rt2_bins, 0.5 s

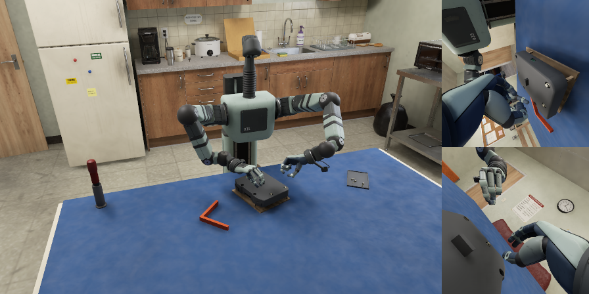R 504 -114 864, 60 35 -72, 62 36 70, 18, tips 13 24 105, 20 55 105, 5 54 106, -8 34 56. L 507 2 887, 28 -74 -62, 94 35 1, 9, tips 15 -24 90, 15 -55 91, 6 -37 62, -8 -34 55. Base. Camera 1586 -550 1615, -87 22 -44, 26 97 -3

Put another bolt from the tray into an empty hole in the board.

0 128 128 128 128 128 128 197 128 128 128 128 128 128 128 128 128 128 128 128 128 128 130 130 129 128 226 128 128 128 128 128 128 128 128 128 128 128 128 128 128 128
